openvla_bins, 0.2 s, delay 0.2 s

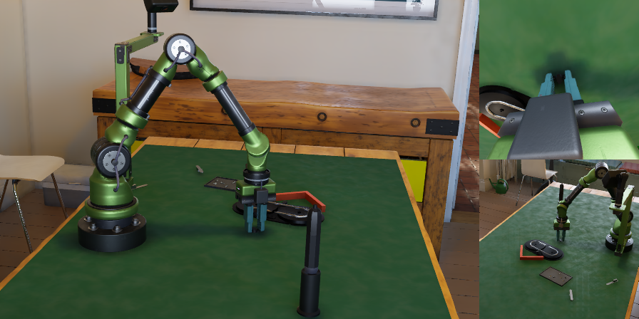R 39 174 1773, -3 96 28, -94 7 -34, 24. Camera 1449, 3 -96 -29

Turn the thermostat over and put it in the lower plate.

128 128 128 128 128 128 22
